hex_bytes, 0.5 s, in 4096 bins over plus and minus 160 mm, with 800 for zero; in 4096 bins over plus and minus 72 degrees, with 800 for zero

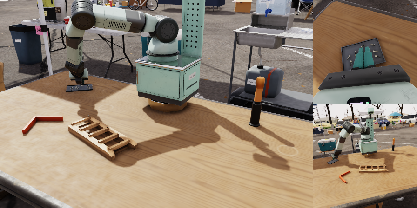R -434 567 1626, -8 66 75, 99 0 11, 6. Camera 616, 0 40 92, 100 0 0

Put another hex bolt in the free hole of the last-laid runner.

62B8172CE89F663742FF9
